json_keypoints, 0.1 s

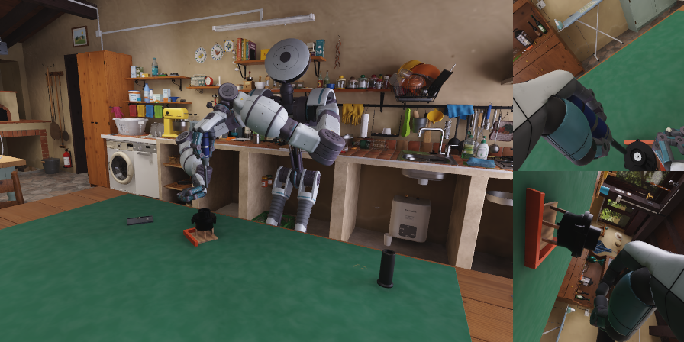R 764 -184 147, 95 -22 -22, 25 96 15, 0, tips 25 49 133, 28 67 135, 9 56 79. L 757 -59 350, -1 -3 -100, -100 6 1, 27, tips 21 -34 153, 33 -80 154, 9 -81 154. Base. Camera 1669 665 531, -86 -46 -21, -48 88 2
{"right": {"points": [650.0, -158.4, 173.9, 761.5, -194.0, 145.7, 766.6, -174.8, 148.6], "thumb": [24.9, 49.2, 132.9], "index": [27.7, 67.2, 134.9], "middle": [8.9, 55.7, 78.7]}, "left": {"points": [759.0, -55.7, 470.2, 734.0, -57.7, 350.5, 780.7, -60.4, 350.0], "thumb": [20.7, -33.5, 152.9], "index": [33.4, -80.4, 154.0], "middle": [9.2, -81.0, 153.9]}, "base": [0.0, 0.0, 0.000]}

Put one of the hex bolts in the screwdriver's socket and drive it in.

{"right": {"points": [647.5, -158.0, 175.0, 761.3, -187.9, 149.5, 765.1, -168.4, 151.6], "thumb": [25.8, 54.0, 130.7], "index": [28.6, 62.7, 132.5], "middle": [8.9, 55.7, 79.3]}, "left": {"points": [760.0, -111.6, 475.2, 743.4, -114.4, 355.3, 775.3, -115.7, 355.2], "thumb": [23.1, -61.3, 143.9], "index": [31.1, -67.4, 150.0], "middle": [8.2, -68.3, 149.1]}, "base": [-0.1, 0.0, 0.000]}
